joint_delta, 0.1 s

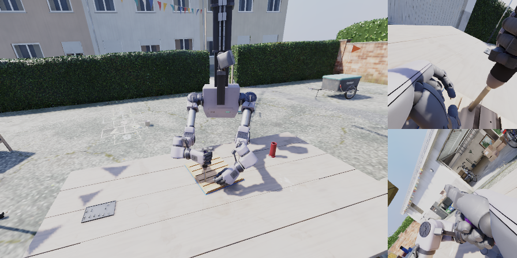R joints 41 2 80 89 -81 29, 604 -24 210, -46 89 0, 89 46 4, 0, tips 65 96 80, 21 35 66, 5 32 61, -11 31 60, -28 42 72. L joints 44 -11 68 41 -80 12, 651 -22 60, -30 -74 -60, -94 32 7, 3, tips 15 -33 108, 22 -59 109, 5 -43 74, -11 -40 66, -27 -37 60. Torso joints 292. Base. Camera 1457 9 734, -90 -16 -41, -15 99 -5

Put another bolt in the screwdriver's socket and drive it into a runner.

R500502499505501502500t499500500i500502496m500504495r500502497l500500498 L500500501499499501499t500500500i500501500m500500499r500500500l500500500 B500500500
